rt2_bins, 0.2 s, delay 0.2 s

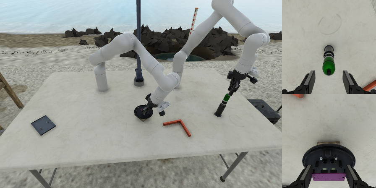R 453 18 104, -33 -25 -91, 61 -80 0, 62. L 442 550 226, 0 0 -100, 86 -50 0, 53. Camera 1085 -98 741, -78 9 -62, 9 100 2

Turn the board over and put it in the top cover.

0 128 128 128 127 128 128 100 128 128 128 128 128 128 98
